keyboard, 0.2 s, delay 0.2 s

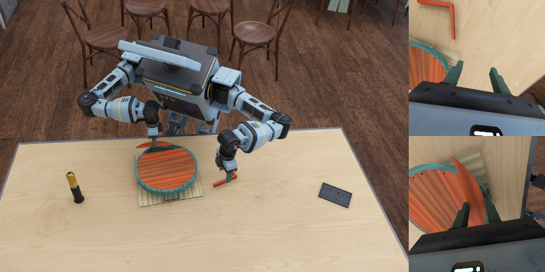R -218 1369 1290, 1 100 -7, -12 7 99, 35. L 121 1250 999, 0 100 0, 36 0 -93, 61. Base. Camera 1495, 2 71 70, 100 -3 0

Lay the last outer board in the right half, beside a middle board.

R> d11 f11 w2 q1 x11
